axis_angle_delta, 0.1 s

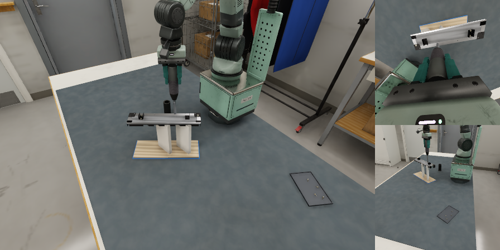R 364 62 1114, 0 1 -100, 84 -54 -1, 37. Camera 703 676 1482, -42 -64 -65, -84 55 0

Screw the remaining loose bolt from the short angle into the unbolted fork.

position: -0.2 -0.1 0.1; rotation: -1.00 0.09 0.01 0.6; gripper: 0.1
